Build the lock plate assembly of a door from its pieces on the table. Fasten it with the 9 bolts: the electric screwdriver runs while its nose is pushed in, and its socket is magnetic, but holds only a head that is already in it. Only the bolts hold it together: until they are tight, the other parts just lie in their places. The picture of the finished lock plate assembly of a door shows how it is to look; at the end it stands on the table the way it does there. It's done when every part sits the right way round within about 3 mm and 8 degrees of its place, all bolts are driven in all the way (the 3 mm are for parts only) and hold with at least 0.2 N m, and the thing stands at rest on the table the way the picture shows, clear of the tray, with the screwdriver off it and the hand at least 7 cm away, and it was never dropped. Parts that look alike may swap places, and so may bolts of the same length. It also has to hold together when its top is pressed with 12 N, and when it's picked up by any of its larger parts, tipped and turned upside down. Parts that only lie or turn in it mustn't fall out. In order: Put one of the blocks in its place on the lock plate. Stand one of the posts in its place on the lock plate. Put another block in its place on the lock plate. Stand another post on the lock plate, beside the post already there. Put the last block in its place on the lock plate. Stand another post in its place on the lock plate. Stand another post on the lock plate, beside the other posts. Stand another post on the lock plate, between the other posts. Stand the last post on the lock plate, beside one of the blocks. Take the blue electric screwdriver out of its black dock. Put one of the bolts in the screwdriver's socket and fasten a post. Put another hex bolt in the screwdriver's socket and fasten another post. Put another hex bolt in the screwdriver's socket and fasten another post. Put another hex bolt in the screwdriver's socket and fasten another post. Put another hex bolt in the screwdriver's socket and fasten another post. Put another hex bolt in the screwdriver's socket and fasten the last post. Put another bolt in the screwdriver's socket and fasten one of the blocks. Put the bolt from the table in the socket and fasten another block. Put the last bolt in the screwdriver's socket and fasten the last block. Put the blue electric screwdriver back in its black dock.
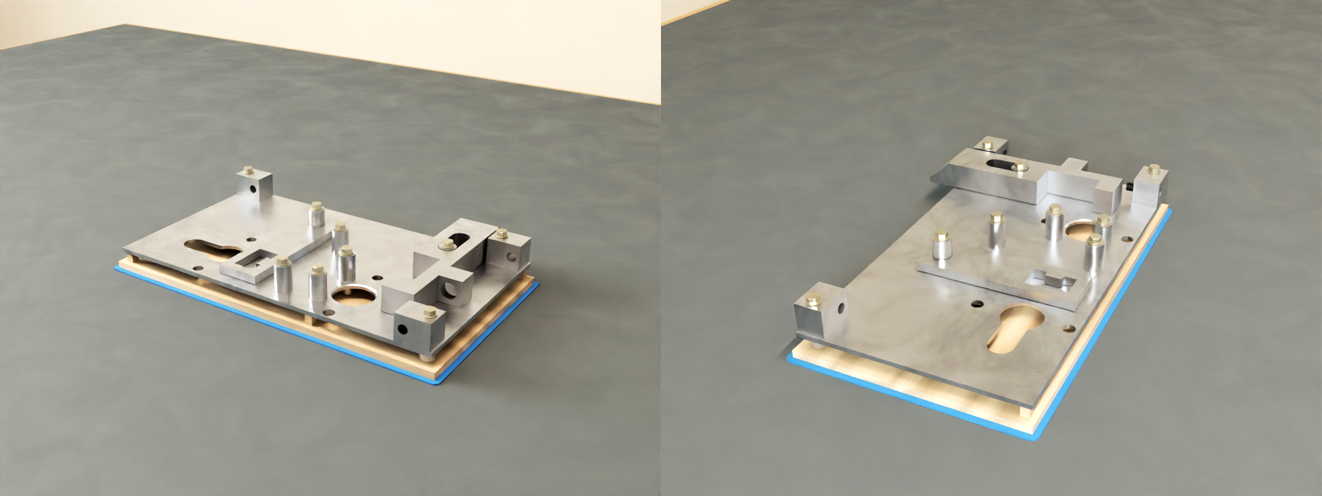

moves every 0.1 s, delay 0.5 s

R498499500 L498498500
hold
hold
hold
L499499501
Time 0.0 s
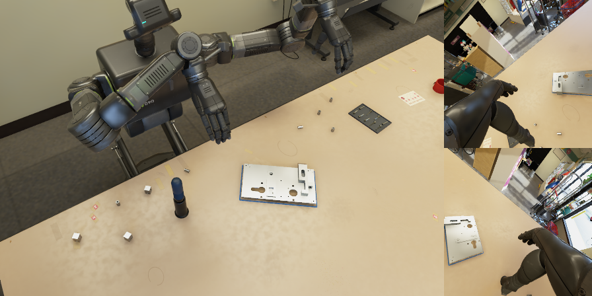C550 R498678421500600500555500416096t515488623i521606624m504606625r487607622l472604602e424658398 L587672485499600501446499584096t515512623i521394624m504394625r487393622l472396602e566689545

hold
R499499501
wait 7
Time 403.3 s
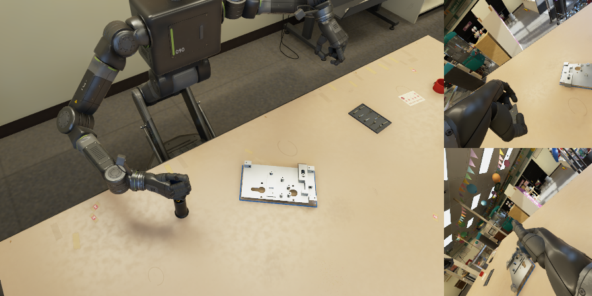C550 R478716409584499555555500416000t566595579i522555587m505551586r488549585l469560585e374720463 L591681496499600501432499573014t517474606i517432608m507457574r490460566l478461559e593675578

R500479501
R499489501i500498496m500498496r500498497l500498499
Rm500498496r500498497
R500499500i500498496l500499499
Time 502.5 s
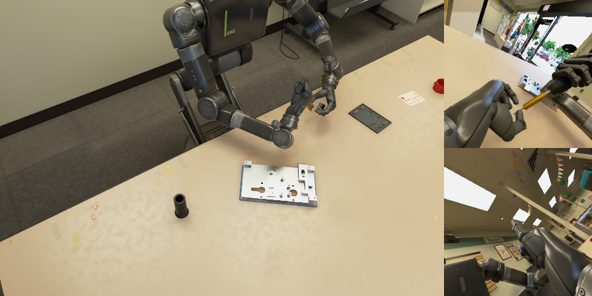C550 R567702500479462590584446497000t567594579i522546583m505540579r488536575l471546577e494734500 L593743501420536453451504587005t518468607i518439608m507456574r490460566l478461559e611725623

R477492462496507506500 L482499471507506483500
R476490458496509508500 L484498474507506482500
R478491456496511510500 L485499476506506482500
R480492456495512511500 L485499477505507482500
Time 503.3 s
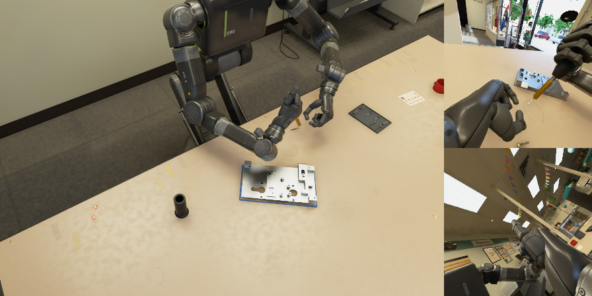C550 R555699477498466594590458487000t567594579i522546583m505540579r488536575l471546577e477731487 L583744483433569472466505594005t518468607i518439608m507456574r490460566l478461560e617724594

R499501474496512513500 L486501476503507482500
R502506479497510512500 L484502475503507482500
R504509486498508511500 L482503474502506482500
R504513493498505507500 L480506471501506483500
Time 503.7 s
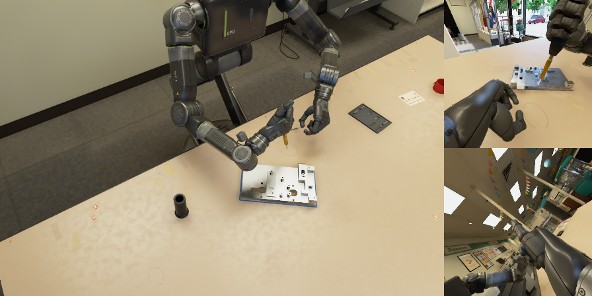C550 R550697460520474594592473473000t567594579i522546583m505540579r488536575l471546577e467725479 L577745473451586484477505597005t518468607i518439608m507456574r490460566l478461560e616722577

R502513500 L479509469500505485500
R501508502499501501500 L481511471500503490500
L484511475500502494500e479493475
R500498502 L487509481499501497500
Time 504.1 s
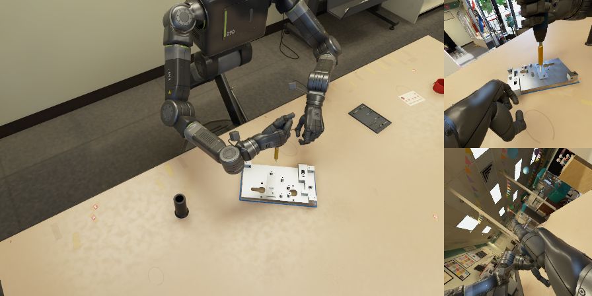C550 R551699450537482591591486461000t567594579i522546583m505540579r488536575l471546577e462722476 L573747464471595491487505599005t518468607i518439608m507456574r490460566l478461560e612719565

L490507485
L494505491
hold
L500499501500500500500
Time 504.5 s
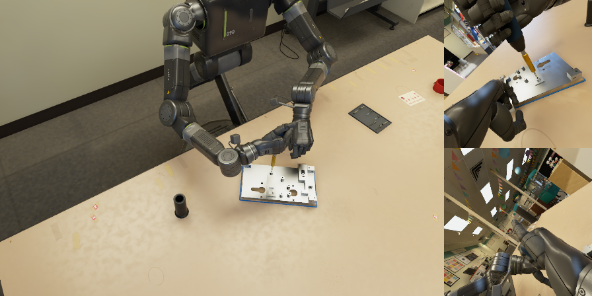C550 R552704448542486590590492457000t567594579i522546583m505540579r488536575l471546577e461722476 L565751451491599494496505600005t518468607i518439608m507456574r490460566l478461560e602716549

hold
hold
hold
hold
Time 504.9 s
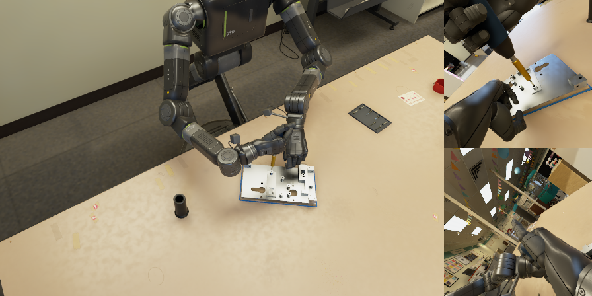C550 R552704448542486590590492456000t567594579i522546583m505540579r488536575l471546577e461722476 L560755444493600494497506600005t518468607i518439608m507456574r490460566l478461560e596715543

hold
hold
hold
hold
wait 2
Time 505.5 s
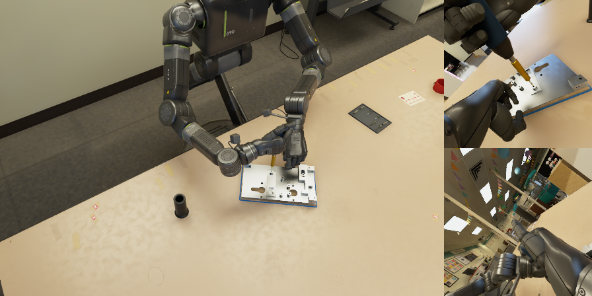C550 R552704448542486590590492457000t567594579i522546583m505540579r488536575l471546577e461722476 L561755444493600494497506600005t518468607i518439608m507456574r490460566l478461560e596715543

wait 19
R500499501
R501501500
R501502500
R500502501
R500502502
R500502502
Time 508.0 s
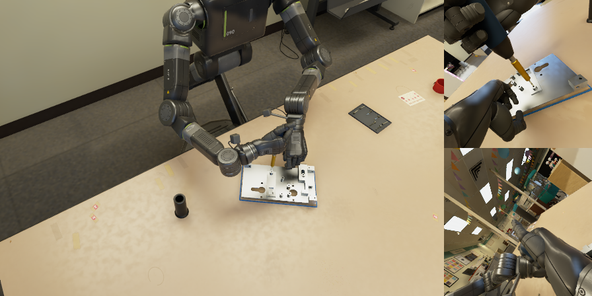C550 R552705448542486590590492457000t567594579i522546583m505540579r488536575l471546577e461722476 L561755444493600494497506600005t518468607i518439608m507456574r490460566l478461560e596715543

hold
hold
hold
hold
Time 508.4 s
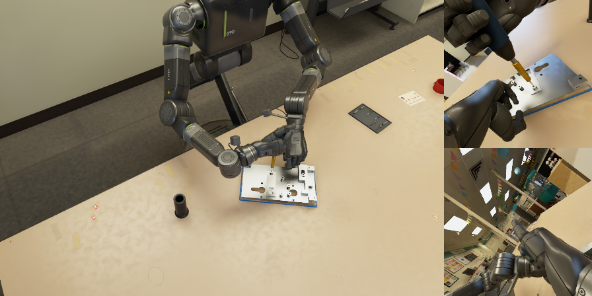C550 R552706448542486590590492456000t567594579i522546583m505540579r488536575l471546577e462722476 L561755444493600494497506600005t518468607i518439608m507456574r490460566l478461560e596715543

hold
hold
hold
hold
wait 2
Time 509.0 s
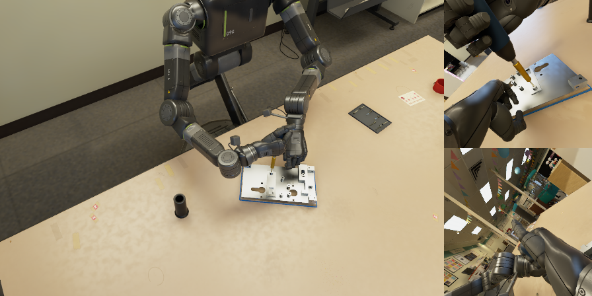C550 R552706448542487590590492457000t567594579i522546583m505540579r488536575l471546577e462722476 L561755444493600494497506600005t518468607i518439608m507456574r490460566l478461560e596715543

Ri500499495
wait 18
R500498501
R500496501
R500496502
hold
R501497502
Rm500500494
R501498502
R500499502
R500500501r500500495l500499498
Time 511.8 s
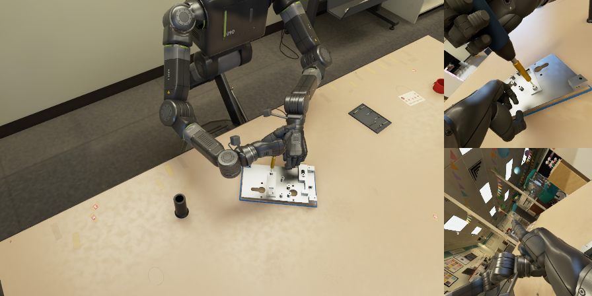C550 R552706448542486590590492457000t567594579i522546583m505540579r488536575l471546577e462722476 L561755444493600494497505600005t518468607i518439608m507456574r490460566l478461560e596715543

R500500501
R501500501
hold
R501500502
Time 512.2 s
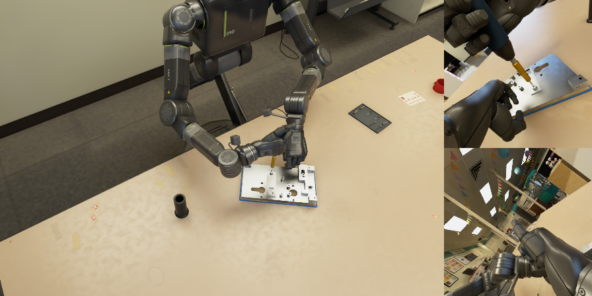C550 R552706448542486590590492457000t567594579i522546583m505540579r488536575l471545577e462722476 L561755444493600494497506600005t518468607i518439608m507456574r490460566l478461560e596715543

R500501502
hold
R500501501
hold
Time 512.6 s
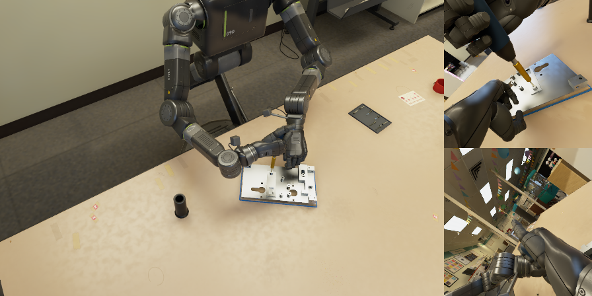C550 R552706448542486590590492456000t567594579i522546583m505540579r489536575l471545577e462722476 L561755444493600494497506600005t518468607i518439608m507456574r490460566l478461560e596715543

hold
hold
hold
hold
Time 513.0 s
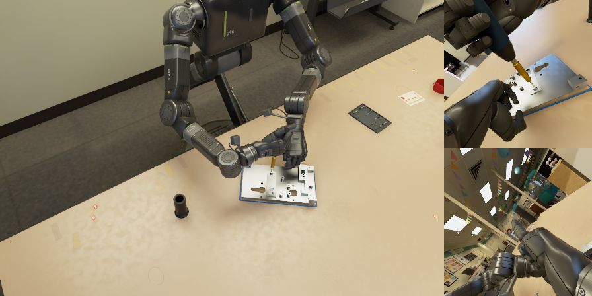C550 R552706448542487590590492457000t567594579i522546583m505540579r489536575l471545577e462722476 L561755444493600494497506600005t518468607i518439608m507456574r490460566l478461560e596715543

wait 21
R500500501
R500498501
R500496501
R500496502
R500496502
hold
R500497502
hold
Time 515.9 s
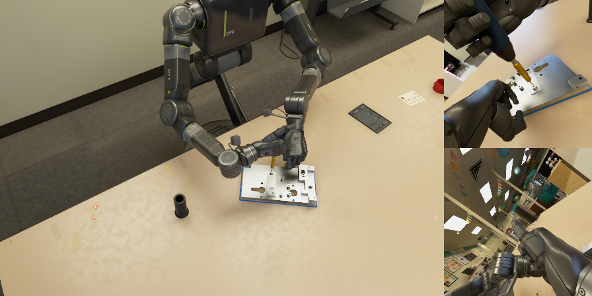C550 R552706448542487590590492457000t567594579i522546583m505540579r489536575l471545577e462722476 L561755444493600494497506600005t518468607i518439608m507456574r490460566l478461560e596715543

hold
hold
hold
hold
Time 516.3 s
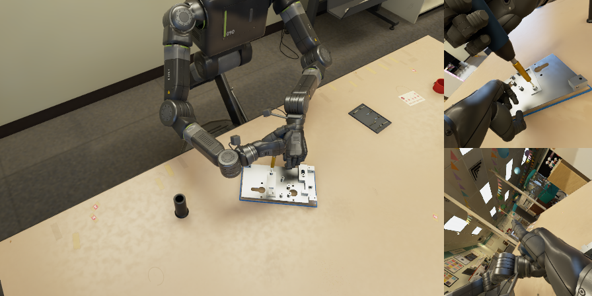C550 R552706448542486590590492457000t567594579i522546583m505540579r489536575l471545577e462722476 L561755444493600494497506600005t518468607i518439608m507456574r490460566l478461560e596715543

hold
hold
hold
hold
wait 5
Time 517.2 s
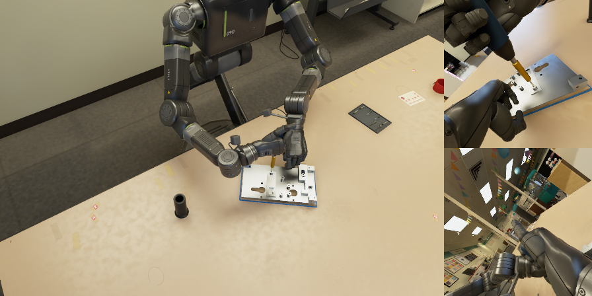C550 R552705448542486590590492457000t567594579i522546583m505540579r489536575l471545577e462722476 L561755444493600494497506600005t518468607i518439608m507456574r490460566l478461560e596715543

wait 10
R501498501
R501499500
R501500501
R501501502
R501501502
R500501501
hold
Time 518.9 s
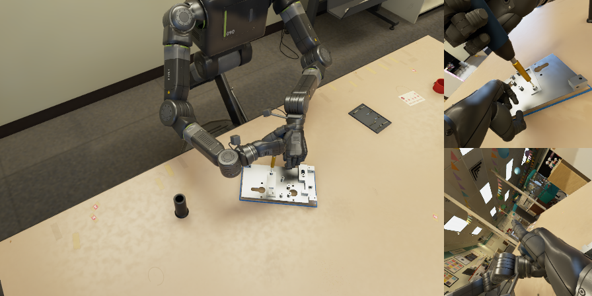C550 R552705448542486590590492456000t567594579i522546583m505540579r489536575l471545577e462722476 L561755444493600494497506600005t518468607i518439608m507456574r490460566l478461560e596715543

hold
R500498502
hold
hold
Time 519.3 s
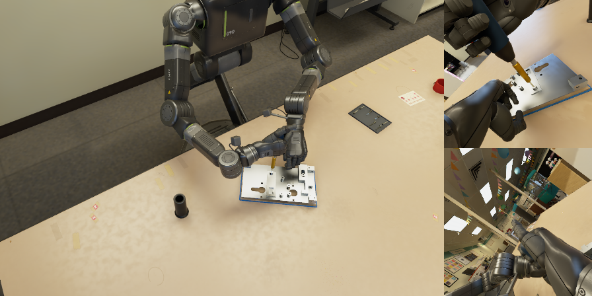C550 R553706448542486590590492456000t567594579i522546583m505540579r489535575l471545577e463722476 L561755444493600494497506600005t518468607i518439608m507456574r490460566l478461560e596715543

hold
hold
hold
hold
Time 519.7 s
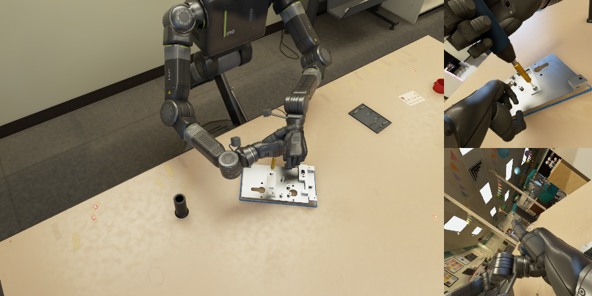C550 R552707448542486590590492457000t567594579i522546583m505540579r489535575l471545577e463722476 L561755444493600494497506600005t518468607i518439608m507456574r490460566l478461560e596715543

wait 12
Ri500499495
hold
hold
hold
R500500501
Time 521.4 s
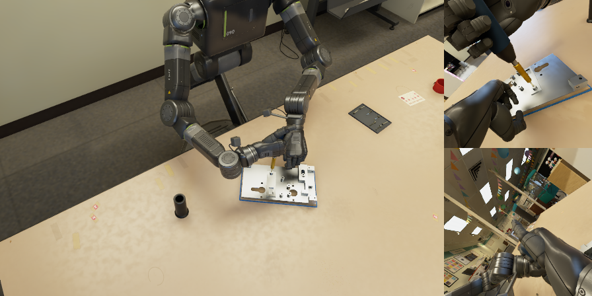C550 R552707448542486590590492457000t567594579i522546583m505540579r489535575l471545577e462722476 L561755444493600494497506600005t518468607i518439608m507456574r490460566l478461560e596715543

R500502501
R500503501
R500503501
R500503502
R500503503
R500503502
R500502501
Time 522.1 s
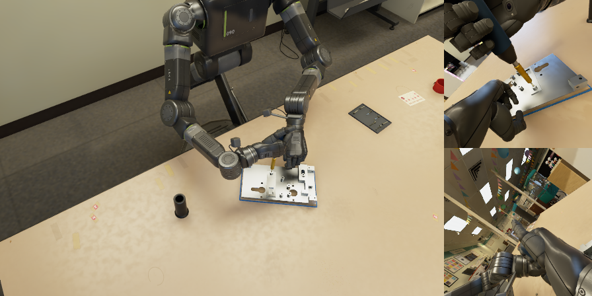C550 R552708447542486590590492457000t567594579i522546583m505540579r489535575l471545577e463722477 L561755444493600494497506600005t518468607i518439608m507456574r490460566l478461560e596715543

hold
R501500502
R501501502
hold
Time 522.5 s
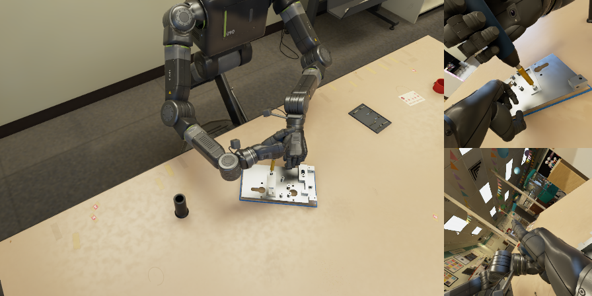C550 R552710448542486590590492457000t567594579i522546583m505540579r489535575l471545577e463723477 L561755444493600494497506600005t518468607i518439608m507456574r490460566l478461560e596715543

R500500501
hold
hold
hold
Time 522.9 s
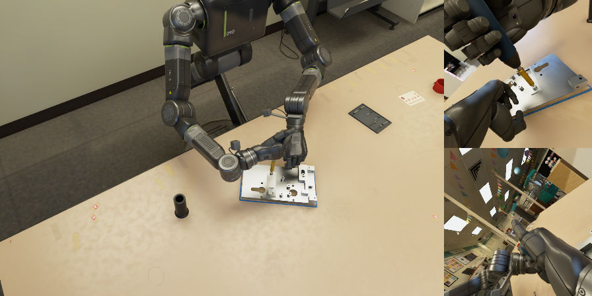C550 R552711448542486590590492457000t567594579i522546583m505540579r489535575l471545577e463723477 L561755444493600494497506600005t518468607i518439608m507456574r490460566l478461560e596715543

hold
hold
hold
hold
hold
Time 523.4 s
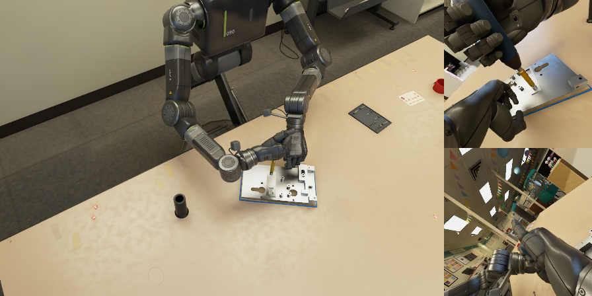C550 R552711448542486590590492457000t567594579i522546583m505540579r489535575l471545577e464723477 L561755444493600494497506600005t518468607i518439608m507456574r490460566l478461560e596715543

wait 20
R500500502
R500501502
R500502501
R500503501
hold
R500502501
R500502500
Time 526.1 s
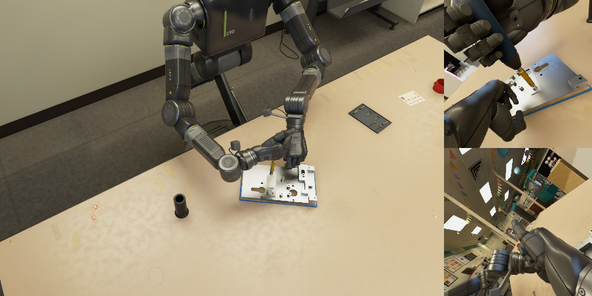C550 R552712448542486590590492457000t567594579i522546583m505540579r489535575l471545577e463723477 L561755444493600494497506600005t518468607i518439608m507456574r490460566l478461560e596715543

R500503500
hold
Rr500500495
R500503501
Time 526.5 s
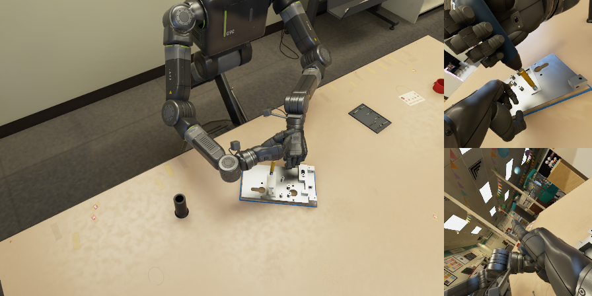C550 R552712448542487590590491457000t568594579i522546583m505540579r489535575l471545577e464723477 L561755444493600494497506600005t518468607i518439608m507456574r490460566l478461560e596715543

hold
hold
hold
R500503501
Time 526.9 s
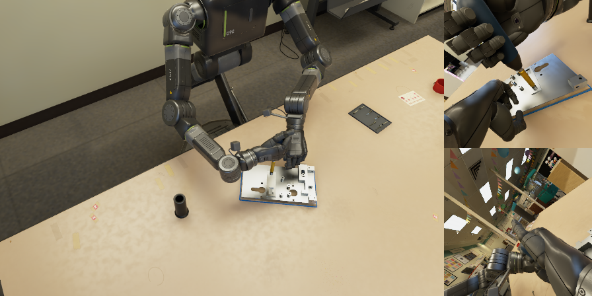C550 R552712448542487590590491457000t568594579i522546583m505540579r489535575l471545577e464723477 L561755444493600494497506600005t518468607i518439608m507456574r490460566l478461560e596715543

hold
hold
R500503500
hold
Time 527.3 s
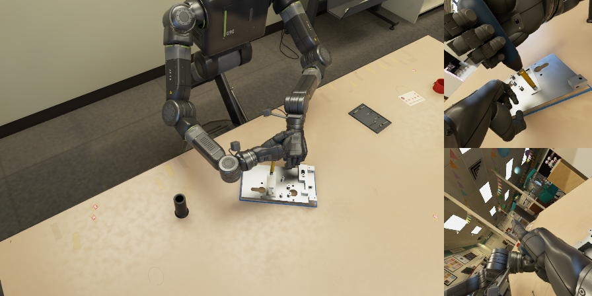C550 R552713448542487590590491457000t568594579i522546583m505540579r489535575l471545577e464723477 L561755444493600494497506600005t518468607i518439608m507456574r490460566l478461560e596715543

hold
R500503501
hold
hold
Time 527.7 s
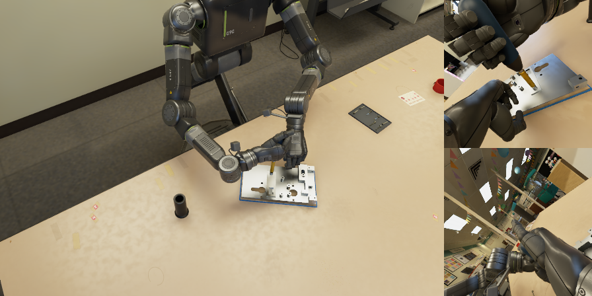C550 R552713448542487590590491457000t568594579i522546583m505540579r489535575l471545577e464723477 L561755444493600494497506600005t518468607i518439608m507456574r490460566l478461560e596715543

R500503500
hold
hold
hold
